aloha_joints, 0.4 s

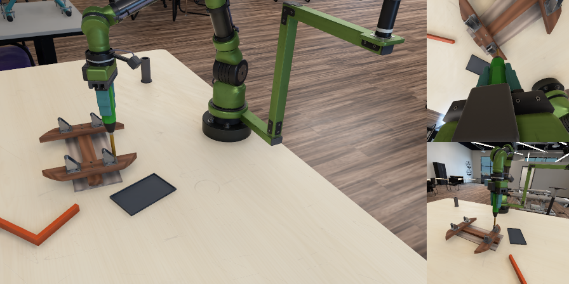R joints -29 18 -25 95 -16 83 8, 406 62 202, -1 1 -100, -50 -87 0, 33. Camera 602 977 674, -42 -74 -54, -88 47 3
[-0.498, 0.307, -0.433, 1.657, -0.272, 1.445, 0.139, 0.36]

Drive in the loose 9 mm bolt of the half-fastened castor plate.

[-0.500, 0.306, -0.432, 1.672, -0.263, 1.419, 0.149, 0.00]
